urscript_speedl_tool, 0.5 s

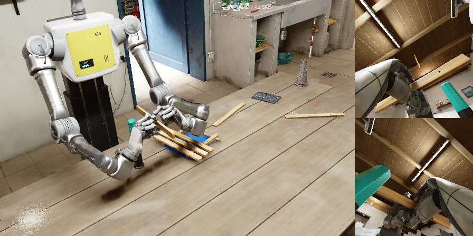R -125 630 1067, 79 -6 61, -1 -100 -10, 10, tips 17 31 121, 18 66 123, 7 49 67, -11 46 60. L -142 633 1083, -83 1 -56, -3 100 7, 9, tips 17 -33 121, 19 -68 124, 7 -48 68, -11 -47 60. Base. Camera 876, -4 50 87, 100 7 0

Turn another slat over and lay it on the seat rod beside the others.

speedl(in_tool([0.000, 0.000, 0.000, 0.00, 0.00, 0.00]), a=5) # right
rq_move(226) # right
set_thumb([-0.004, -0.028, 0.007]) # right
set_index([-0.004, 0.024, 0.010]) # right
set_middle([0.000, 0.000, 0.000]) # right
set_ring([0.000, 0.000, 0.000]) # right
speedl(in_tool([0.000, 0.000, 0.000, 0.00, 0.00, 0.00]), a=5) # left
rq_move(255) # left
set_thumb([0.000, 0.000, 0.000]) # left
set_index([0.000, 0.000, 0.000]) # left
set_middle([0.000, 0.000, 0.000]) # left
set_ring([0.000, 0.000, 0.000]) # left
set_base([0.000, 0.000, 0.000])
